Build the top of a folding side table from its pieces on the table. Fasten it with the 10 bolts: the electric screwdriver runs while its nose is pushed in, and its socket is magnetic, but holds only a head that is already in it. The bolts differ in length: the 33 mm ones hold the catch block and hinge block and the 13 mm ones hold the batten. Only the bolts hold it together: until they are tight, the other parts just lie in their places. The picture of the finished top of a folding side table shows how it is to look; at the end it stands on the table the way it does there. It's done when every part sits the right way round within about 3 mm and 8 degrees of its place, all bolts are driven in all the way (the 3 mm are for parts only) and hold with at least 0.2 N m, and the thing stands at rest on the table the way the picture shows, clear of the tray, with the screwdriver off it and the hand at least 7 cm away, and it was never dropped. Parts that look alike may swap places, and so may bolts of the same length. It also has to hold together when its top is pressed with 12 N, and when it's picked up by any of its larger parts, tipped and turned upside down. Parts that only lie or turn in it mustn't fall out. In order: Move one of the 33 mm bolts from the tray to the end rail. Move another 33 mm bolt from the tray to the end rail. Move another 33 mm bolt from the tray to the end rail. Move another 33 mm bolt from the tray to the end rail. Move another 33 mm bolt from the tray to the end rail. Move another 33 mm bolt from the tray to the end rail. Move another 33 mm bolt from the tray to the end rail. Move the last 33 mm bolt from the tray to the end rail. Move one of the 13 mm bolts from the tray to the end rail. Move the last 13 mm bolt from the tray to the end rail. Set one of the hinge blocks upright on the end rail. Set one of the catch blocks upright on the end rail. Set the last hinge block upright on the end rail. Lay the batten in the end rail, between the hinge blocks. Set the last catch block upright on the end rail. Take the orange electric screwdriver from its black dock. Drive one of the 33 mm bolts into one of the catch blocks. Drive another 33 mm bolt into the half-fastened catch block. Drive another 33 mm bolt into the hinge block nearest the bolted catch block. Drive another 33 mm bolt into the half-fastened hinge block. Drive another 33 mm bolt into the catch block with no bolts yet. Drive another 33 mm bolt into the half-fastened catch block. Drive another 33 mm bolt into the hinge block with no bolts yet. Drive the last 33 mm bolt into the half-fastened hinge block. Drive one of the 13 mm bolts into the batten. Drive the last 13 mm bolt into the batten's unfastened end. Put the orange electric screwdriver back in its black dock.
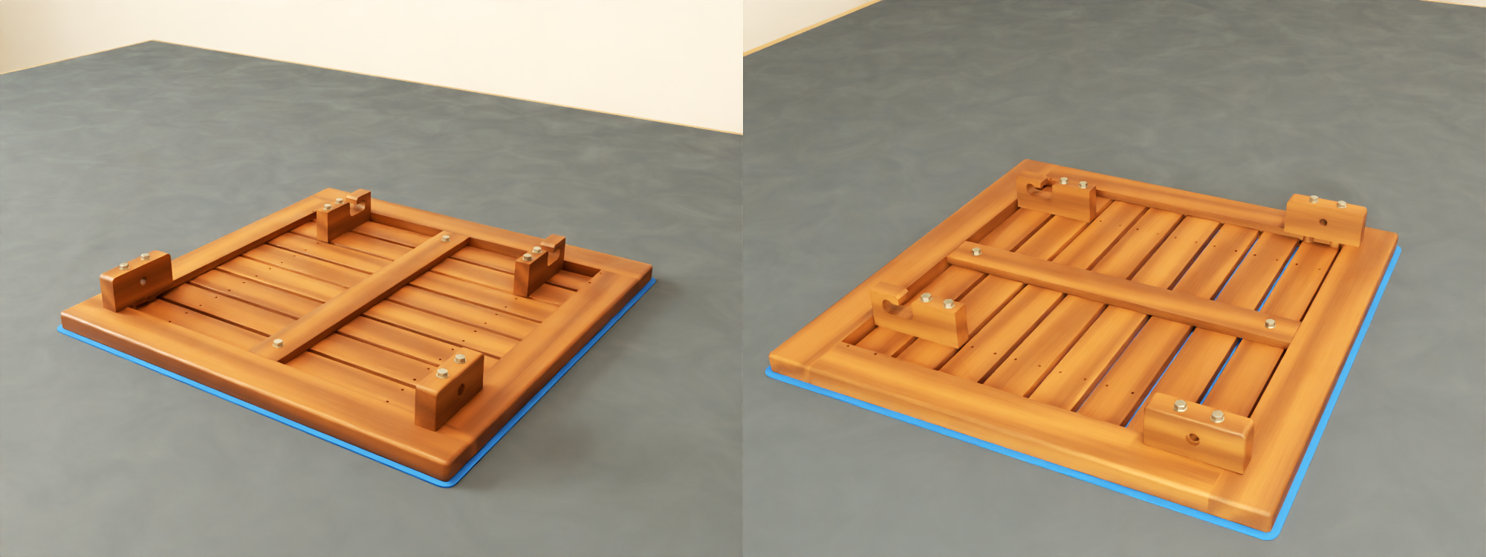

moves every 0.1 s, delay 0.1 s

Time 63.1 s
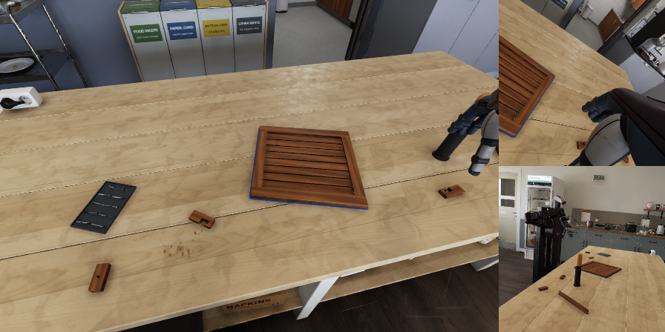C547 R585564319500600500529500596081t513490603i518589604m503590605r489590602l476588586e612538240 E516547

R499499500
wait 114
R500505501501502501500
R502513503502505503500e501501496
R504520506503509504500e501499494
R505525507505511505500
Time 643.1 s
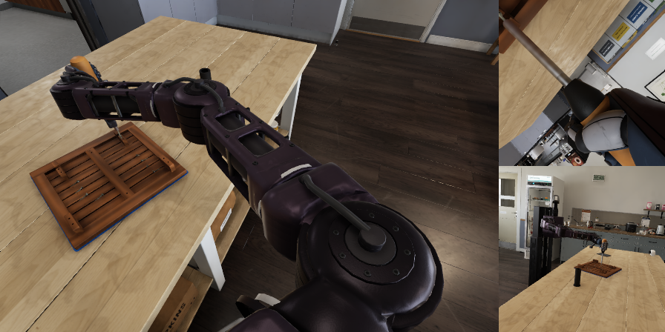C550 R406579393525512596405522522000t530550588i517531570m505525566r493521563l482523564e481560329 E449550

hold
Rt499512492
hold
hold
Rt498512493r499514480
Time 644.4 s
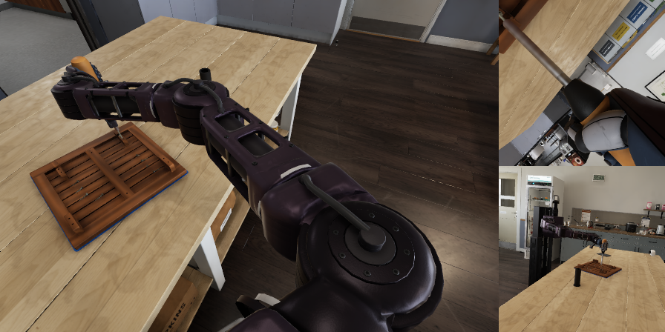C550 R406580393525513596405522522000t531550588i517531570m504525566r493521563l482523564e480560328 E449550

R500500498
R500501498t497512493
hold
hold
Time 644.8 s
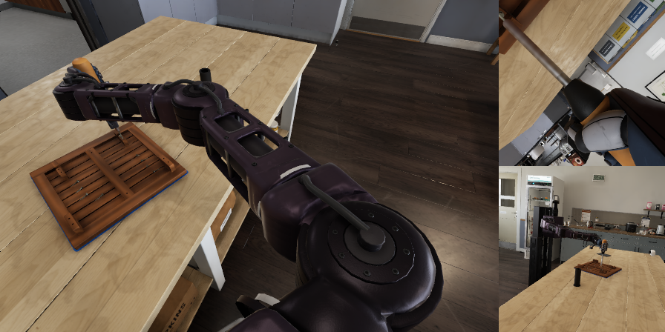C550 R406580394525513596405521522000t531550588i517531570m505525566r493521563l482523564e480561328 E449550

hold
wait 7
R500501498
R500503498
R501504498
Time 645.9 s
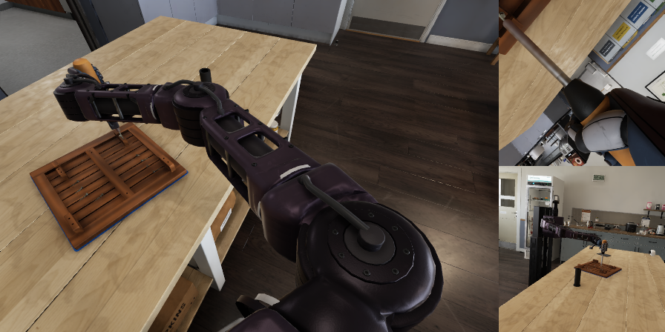C550 R406581394525513596405521522000t530550588i517531570m505525566r493521563l482523564e480561328 E449550

R501504498
R501504499
R500504499i501507472
R500503498i500506474
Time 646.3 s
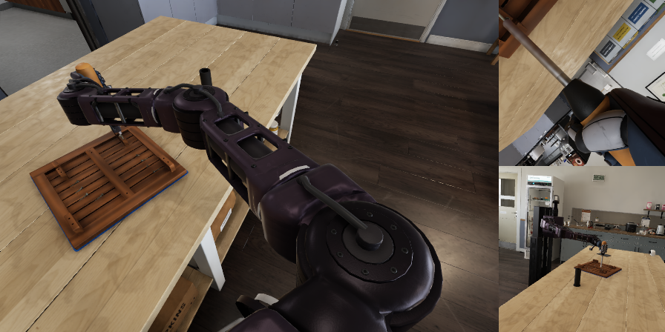C550 R406584394525513596405521522000t530550588i517531570m505525566r493521563l482523564e480563328 E449550

R500503498
R500504498
R501503498
R501502498i500506473
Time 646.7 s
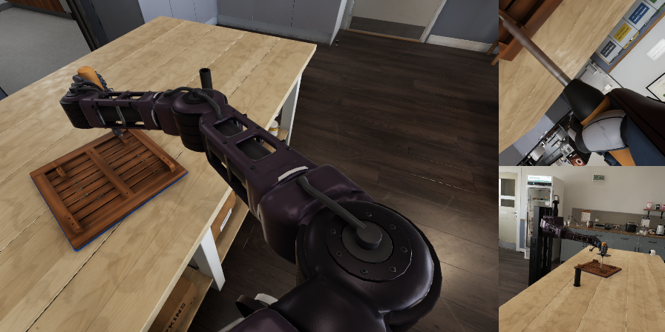C550 R406586394525513596405521522000t530550588i517531570m505525566r493521563l482523564e480564327 E449550

R500501499i500506474
R500500498i501507474
Ri500505474
Ri500506474
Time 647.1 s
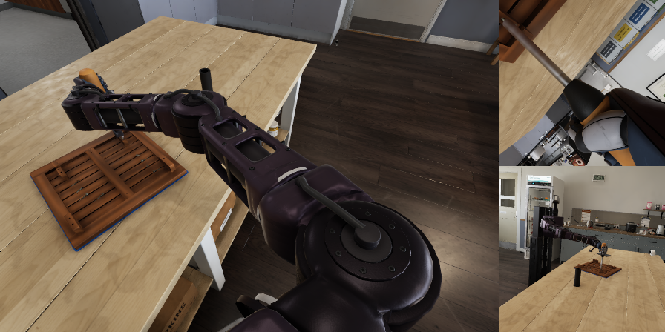C550 R406587394525513596405521522000t530550588i517531570m505525566r493521563l482523564e479564327 E449550

Ri500507474
Ri500505473
Ri501507472
Ri500506474
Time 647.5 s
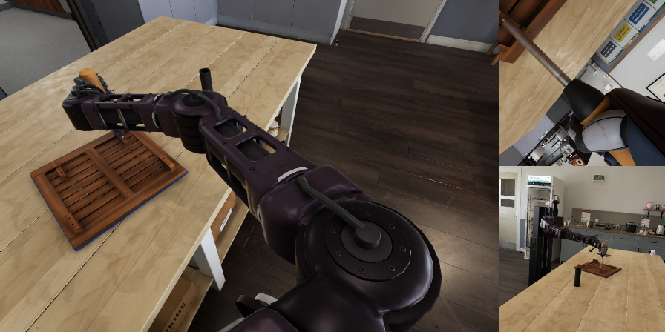C550 R406587394525513596405521522000t530550588i517531570m505525566r493521563l482523564e480564327 E449550

Rm500513479
hold
R500500499r498514481
R500501499t498512493i500505473
R500503499i500506474
hold
R500502498
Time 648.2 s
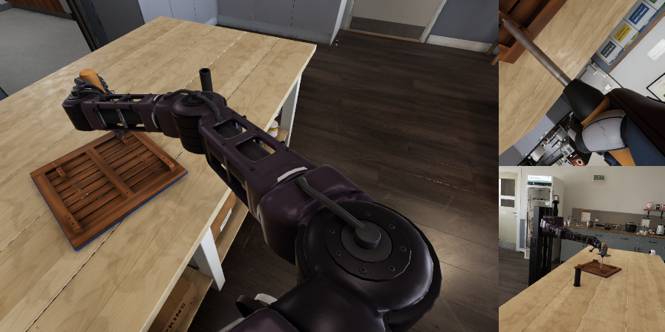C550 R406587394525513596405521522000t530550588i517531570m505525566r493521563l482523564e479565327 E449550

R500503498i501507473
Ri500505473
R500503499i500506474
R500503499
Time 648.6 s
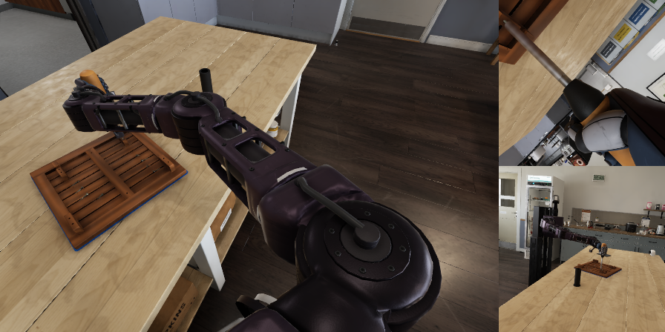C550 R406588394525513596405521522000t531550588i517531570m505525566r493521563l482523564e479565327 E449550

hold
R500503498
R500504498i500506473r499514480
Ri501507474
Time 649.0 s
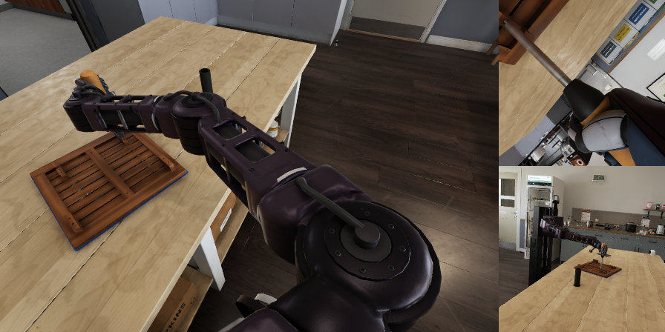C550 R406588394525513596405521522000t530550588i517531570m505525566r493521563l482523564e479565327 E449550

Ri500505473
Ri500506474
R500504499i500508473
Ri500506473
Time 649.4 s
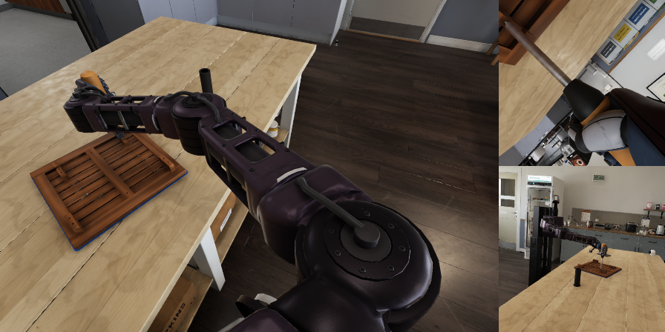C550 R406588394525513596405521522000t531550588i517531570m505525566r493521563l482523564e479565327 E449550

Ri500505473
Ri500506474
R499504498
hold
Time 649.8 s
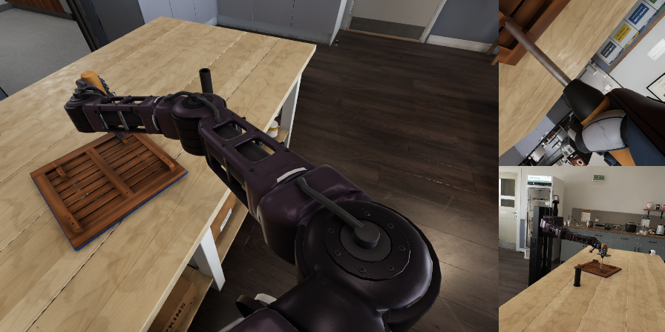C550 R406588394525513596405521522000t531550588i517531570m505525566r493521563l482523564e479565327 E449550

hold
R500504499i500506473
Ri501507474
Ri500505473
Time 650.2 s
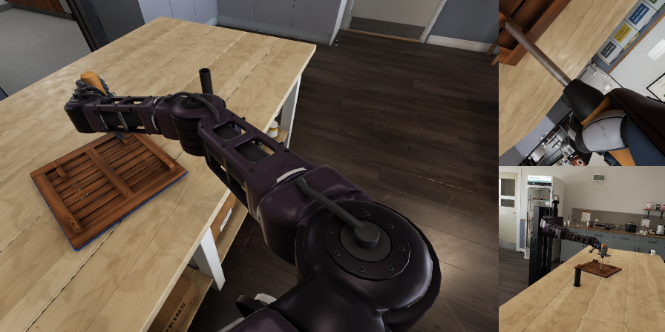C550 R406589394525513596405521522000t530550588i517531570m505525566r493521563l482523564e479565327 E449550

Ri500506474
R500504498i500508473
Ri500506473
R500504499i500506474
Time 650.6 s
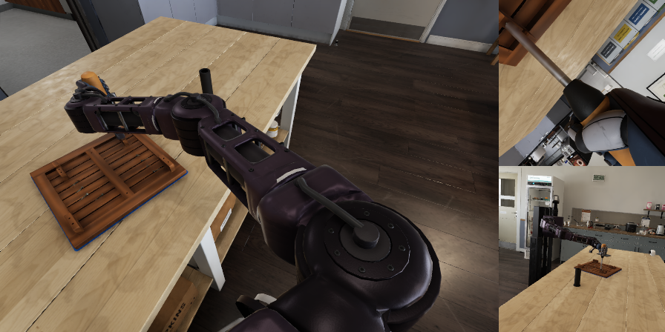C550 R406589394525513596405521522000t530550588i517531570m505525566r493521563l482523564e479565327 E449550

hold
Rr498514480
R500504498i501507473
Ri500505473
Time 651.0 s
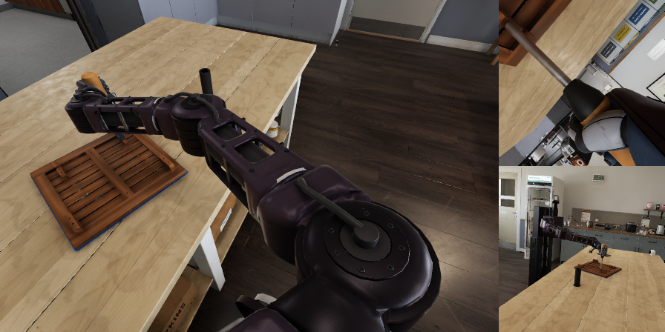C550 R406589394525513596405521522000t530550588i517531570m505525566r493521563l482523564e479565327 E449550

Ri500506474
R499505499
hold
R500504498l500510473
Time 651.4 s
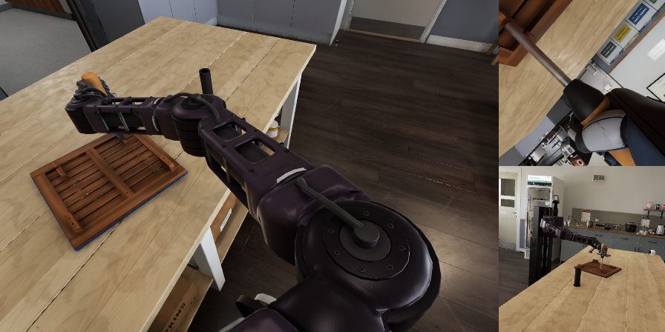C550 R406589394525513596405521522000t530550588i517531570m505525566r493521563l482523564e478566327 E449550

hold
R500504499i501507474
Ri501507472
R499505498i501508473
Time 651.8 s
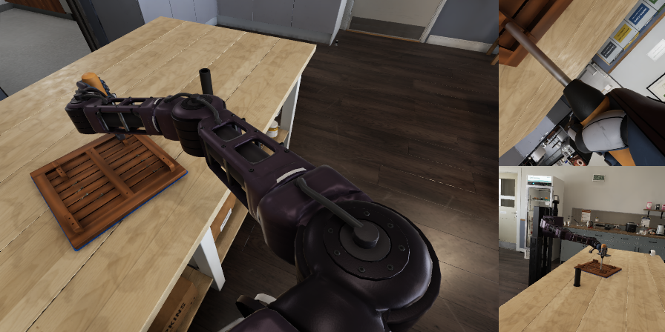C550 R406589394525513596405521522000t530550588i517531570m505525566r493521563l482523564e479566327 E449550

Ri500506473
Ri500506474
R500504499
hold
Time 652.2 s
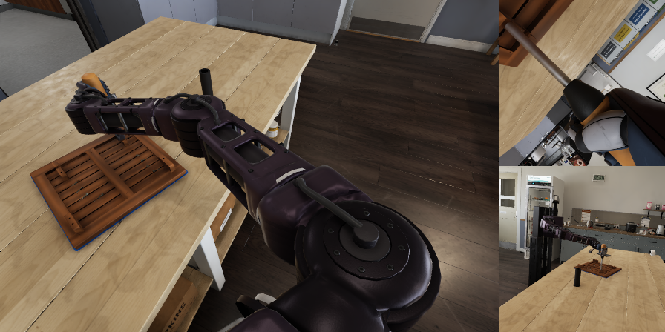C550 R406589394525513596405521522000t530550588i517531570m505525566r493521563l482523564e478566327 E449550

R500505499
Ri500506473l499509473
R500504498i500507473
Ri500505473
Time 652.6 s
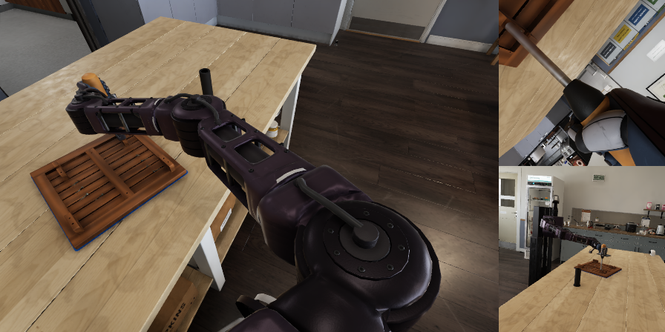C550 R406590394525513596405521521000t530550588i517531570m505525566r493521563l482523564e479566327 E449550

Ri500506474
Ri500507474
R499505499i500505473
Ri500506474
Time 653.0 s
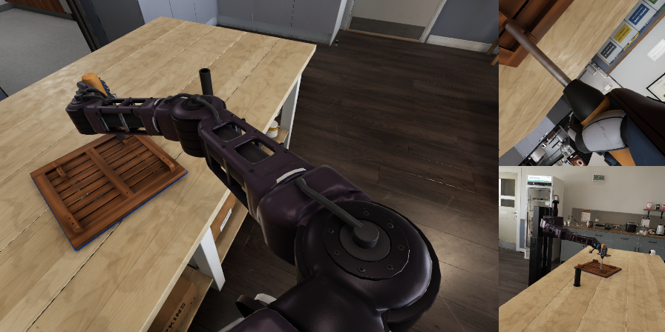C550 R406590394525513596405521522000t530550588i517531570m505525566r493521563l482523564e479566327 E449550

Ri500506473
Ri500506474
Ri501507474l500510473e495555476
R500505498i500505473
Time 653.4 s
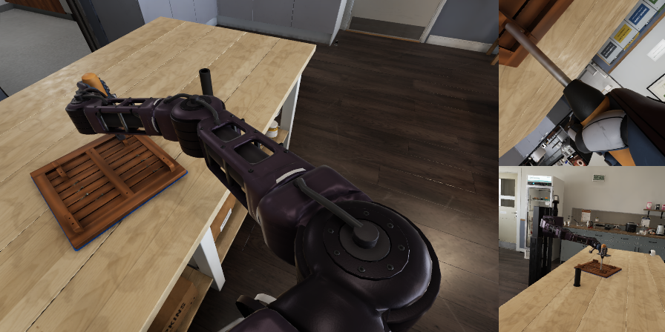C550 R405589394525513596405521522000t530550588i516531570m505525566r493521563l482523564e478569326 E449550

Ri500506474r499514480
Ri500506473
R502505499i500506475l500510473
Ri501507473
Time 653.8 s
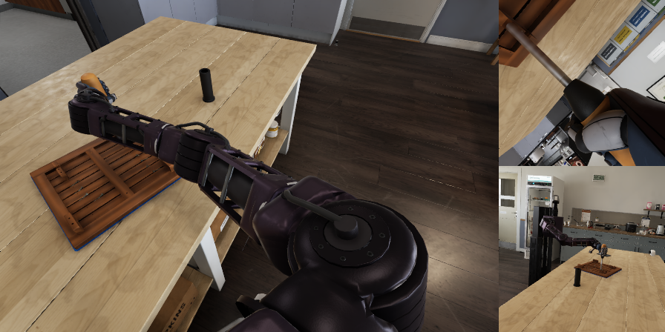C550 R406590394525513596405522522000t530550588i517531569m505524565r493521563l482523564e477579321 E449550

Ri500505474
Ri500506475m500513480
Ri500505474r499514481
hold
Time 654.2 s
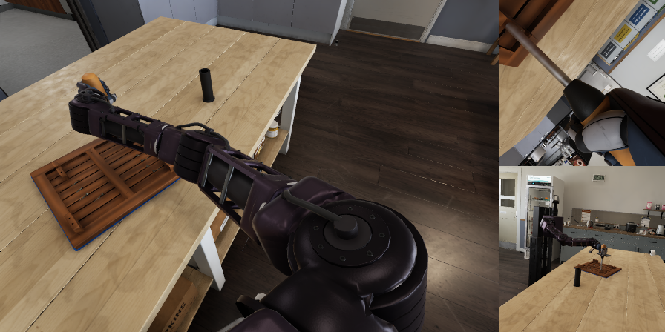C550 R406590394525513596405521522000t530550588i517531569m505524565r493521563l482523564e477579321 E449550

Ri501507474
Ri500505474
hold
Rr498514481
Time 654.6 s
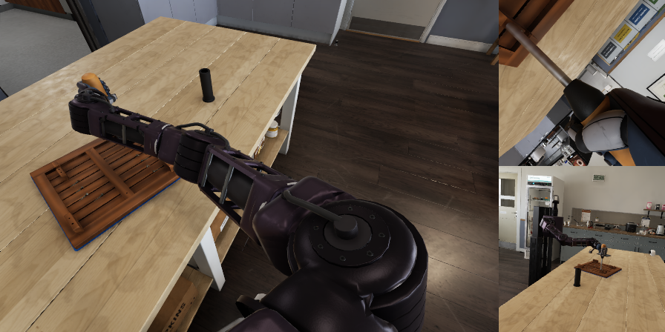C550 R406590394525513596405521522000t530550588i517531569m505525565r493521563l482523564e477579321 E449550

Rl499509473
hold
Rm499514481
hold
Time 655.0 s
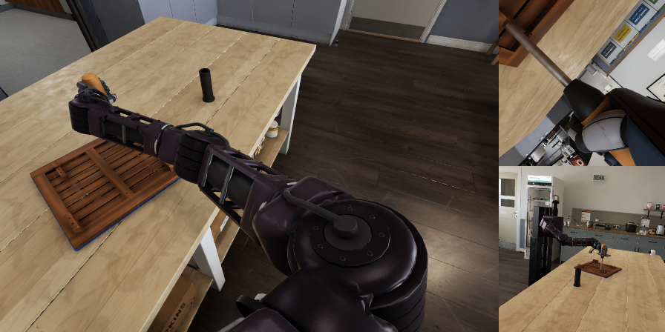C550 R406590394525513596405521522000t530550588i517531569m505525565r493521563l482523564e477579321 E449550

hold
Rl500510473
hold
hold
hold
Rm500513480
hold
hold
hold
hold
hold
Rm501514481
hold
hold
hold
hold
hold
Rm500513481
hold
hold
Rm499513481l499510473
hold
hold
hold
Rl500510473
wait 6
Rm500513480
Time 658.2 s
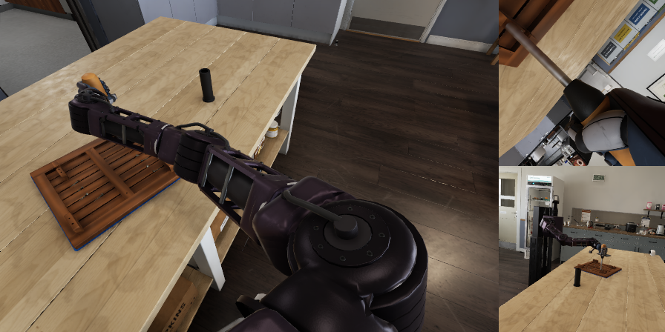C550 R406590394525513596405521522000t530550588i517531569m504525566r493521563l482523564e477579321 E449550

Rl499510473
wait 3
Rl500510473
hold
hold
R499500499
R499495499
R500492499499500500500m501513481
R501490499499499502500r499514481
